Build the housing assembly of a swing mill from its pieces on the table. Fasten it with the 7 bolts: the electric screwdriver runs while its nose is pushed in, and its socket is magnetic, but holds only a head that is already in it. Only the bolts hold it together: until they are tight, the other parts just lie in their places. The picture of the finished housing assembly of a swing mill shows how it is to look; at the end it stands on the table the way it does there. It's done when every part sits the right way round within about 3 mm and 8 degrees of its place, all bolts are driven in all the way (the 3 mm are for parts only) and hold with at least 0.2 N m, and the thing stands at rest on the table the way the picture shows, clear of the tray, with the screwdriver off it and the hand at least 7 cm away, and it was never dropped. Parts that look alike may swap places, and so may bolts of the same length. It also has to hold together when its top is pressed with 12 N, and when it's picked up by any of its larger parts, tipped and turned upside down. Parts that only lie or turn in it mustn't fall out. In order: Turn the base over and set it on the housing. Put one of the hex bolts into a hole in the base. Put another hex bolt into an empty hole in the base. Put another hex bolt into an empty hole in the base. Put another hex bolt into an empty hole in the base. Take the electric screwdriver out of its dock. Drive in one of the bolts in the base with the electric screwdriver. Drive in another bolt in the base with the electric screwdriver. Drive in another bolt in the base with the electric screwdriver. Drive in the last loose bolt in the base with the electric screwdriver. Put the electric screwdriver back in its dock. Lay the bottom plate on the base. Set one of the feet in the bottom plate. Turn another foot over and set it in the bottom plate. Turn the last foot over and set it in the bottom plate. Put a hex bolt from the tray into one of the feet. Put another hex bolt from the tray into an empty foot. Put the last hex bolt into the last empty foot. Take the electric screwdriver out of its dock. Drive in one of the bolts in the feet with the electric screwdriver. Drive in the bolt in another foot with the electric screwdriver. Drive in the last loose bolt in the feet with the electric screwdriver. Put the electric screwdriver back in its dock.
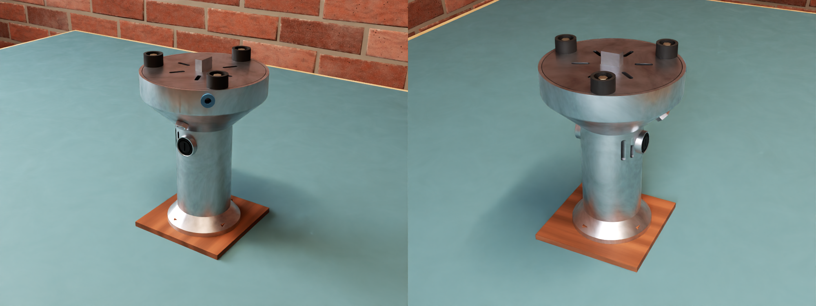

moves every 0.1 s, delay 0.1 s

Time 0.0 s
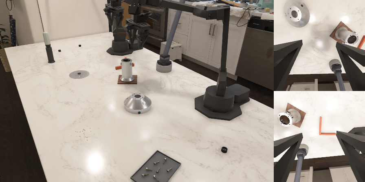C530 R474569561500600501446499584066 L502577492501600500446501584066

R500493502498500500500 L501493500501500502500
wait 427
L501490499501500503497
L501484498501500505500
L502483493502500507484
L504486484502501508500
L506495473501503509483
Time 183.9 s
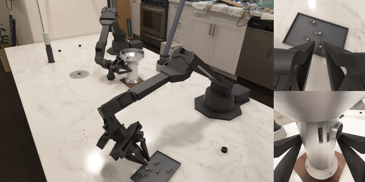C530 R500620524592516465465501406060 L509630370564573476465500406016

L502507496499500501500
L502509496
L502509496
L501507497
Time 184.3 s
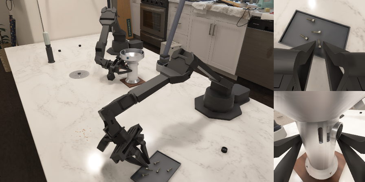C530 R500620524592516465465501406060 L510633370564573476465500406014

L501504497
hold
hold
hold
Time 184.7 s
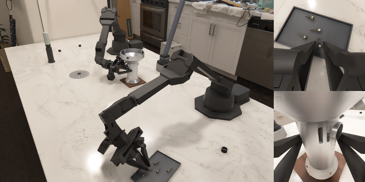C530 R500620524592516465465501406060 L510635370564573476465500406014

hold
hold
hold
hold
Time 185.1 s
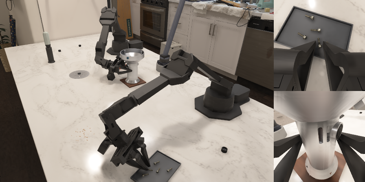C530 R500620524592516465465501406060 L510635369564573476465500406014

hold
hold
hold
hold
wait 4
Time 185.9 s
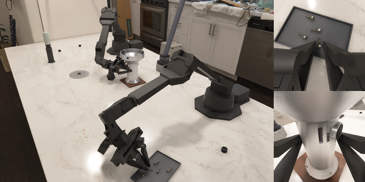C530 R500620524592516465465501406060 L510635369564573476465500406014

hold
hold
hold
hold
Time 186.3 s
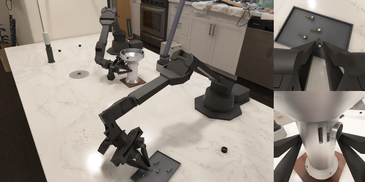C530 R500620524592516465465501406060 L510635369564573476465500406014

L500495498499500501503
L499490498498500501500
L498486497497500502495
hold
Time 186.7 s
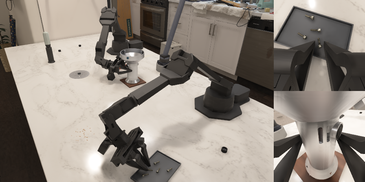C530 R500620524592516465465501406060 L510635369564573476465500406017

L498485498497500502487
hold
hold
hold
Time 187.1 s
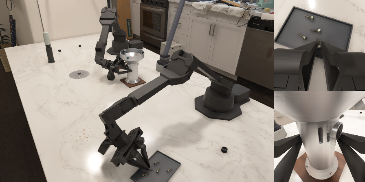C530 R500620524592516465465501406060 L510635369564573476465500406008

hold
hold
hold
hold
hold
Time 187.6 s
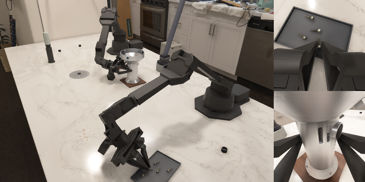C530 R500620524592516465465501406060 L510635369564573476465500406008

hold
hold
hold
hold
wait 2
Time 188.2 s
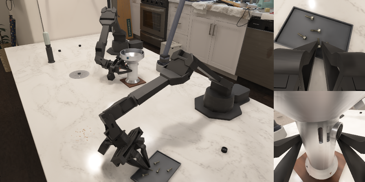C530 R500620524592516465465501406060 L510635369564573475465500406008

hold
hold
hold
hold
hold
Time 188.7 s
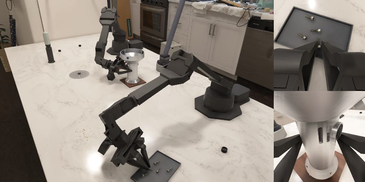C530 R500620524592516465465501406060 L510635369564573475465500406008

hold
hold
hold
hold
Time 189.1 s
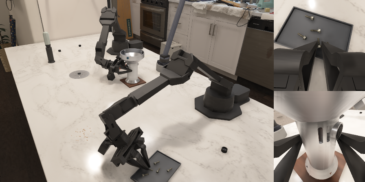C530 R500620524592516465465501406060 L510635369564573475465500406008

hold
hold
hold
hold
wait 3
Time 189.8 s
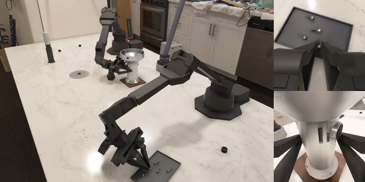C530 R500620524592516465465501406060 L510635369564573475465500406008

hold
hold
hold
hold
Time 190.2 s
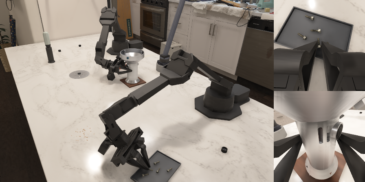C530 R500620524592516465465501406060 L510635369564573475465500406008

hold
hold
hold
hold
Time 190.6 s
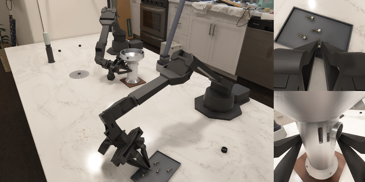C530 R500620524592516465465501406060 L510635369564573475465500406008

hold
hold
hold
hold
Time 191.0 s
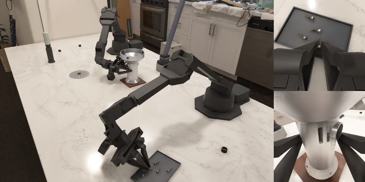C530 R500620524592516465465501406060 L510635369564573475465500406008

hold
hold
hold
hold
hold
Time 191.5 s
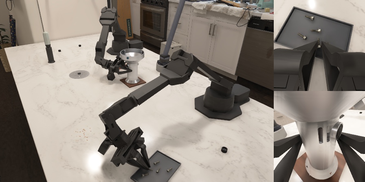C530 R500620524592516465465501406060 L510635369564573475465500406008

hold
L496480497497500503500
L495471497497500505500
L495461499
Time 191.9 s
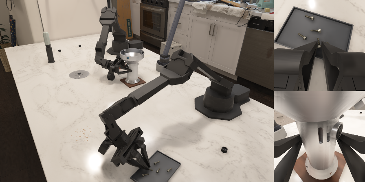C530 R500620524592516465465501406060 L510635369564573475465500406008

L496452503496501506500
L495441512499503507500
L494435525503507508500
L494434539510512507500
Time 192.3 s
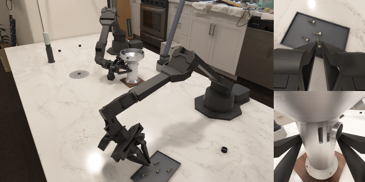C530 R500620525592516465465501406060 L510630371563573475464499407008

L493435550515516508500
L493438558518519508500
L494441564519521508500
L495445568519523508500
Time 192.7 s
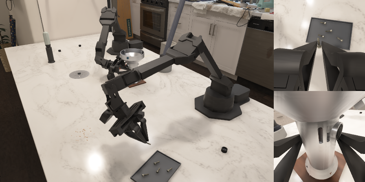C530 R500620524592516465465501406060 L509617384557580479451513414008

L495449570520524508500
L495452570520525509500
L496454570520526509500
L496456571519527509500
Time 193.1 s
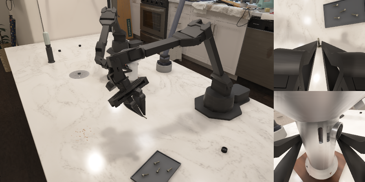C530 R500620524592516465465501406060 L507606404549586486430528434008

L497458572519528509500
L497461573519530510500
L498463573520530510500
L498465574520531510500
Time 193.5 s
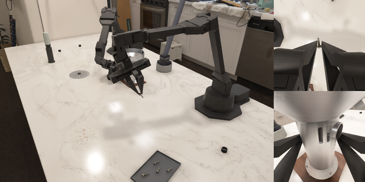C530 R500620524592516465465501406060 L505597428539592494411535470008

L499467575520532509500
L498467575519533509500
L498467576519533510500
L497467575520533511500
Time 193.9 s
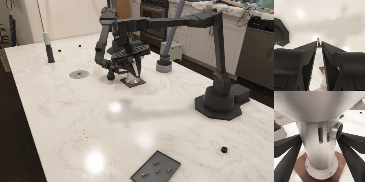C530 R500620524592516465465501406060 L504591451533594503406533509008

L497467575520534511500
L497473575521534509500
L497484576521534506500
L497491577521534504500
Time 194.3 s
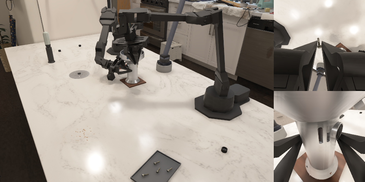C530 R500620524592516465465501406060 L503586470530595511413522544008

L495497577521535503500
L495499578521534503500
L495501578521534503500
L498507577519532501500
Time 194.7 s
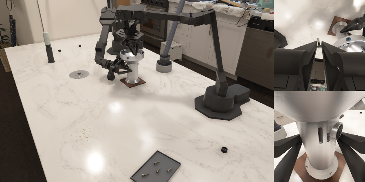C530 R500620524592516465465501406060 L501586496533592522438503579008

L500515575517529499500
L503523566512523497500
L505529552507517495500
L505526536503511495500
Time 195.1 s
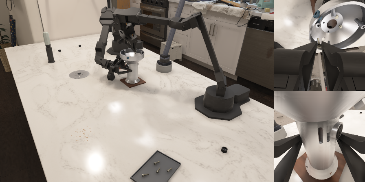C530 R500620524592516465465501406060 L501592518543587526464490593008

L504519521501506496500
L502509511500503498500
hold
hold
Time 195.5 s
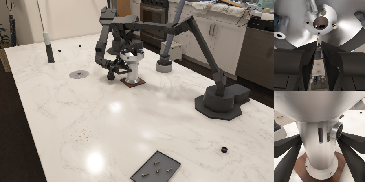C530 R500620525592516465465501406060 L502599524549584523469492595008

hold
hold
hold
hold
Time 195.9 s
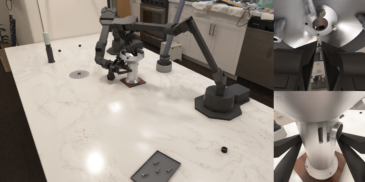C530 R500620525592516465465501406060 L502600524549584522470492595008

hold
hold
L500494502
hold
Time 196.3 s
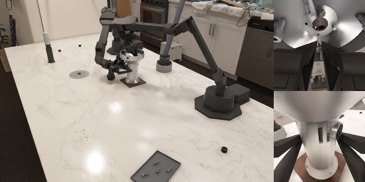C530 R500620524592516465465501406060 L502600524549584522470492595008

hold
hold
hold
hold
hold
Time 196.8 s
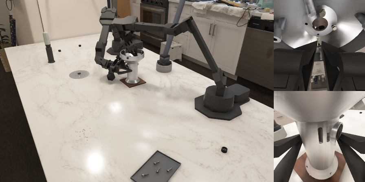C530 R500620524592516465465501406060 L502600524549584522470492595008

hold
hold
hold
hold
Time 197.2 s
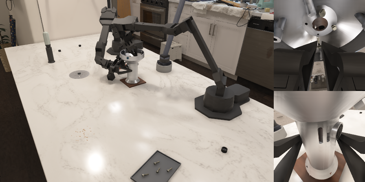C530 R500620524592516465465501406060 L502600524549584522470492595008

hold
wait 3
L500494502
hold
hold
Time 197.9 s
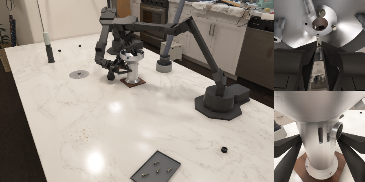C530 R500620524592516465465501406060 L502600524549584522470492595008

hold
hold
hold
hold
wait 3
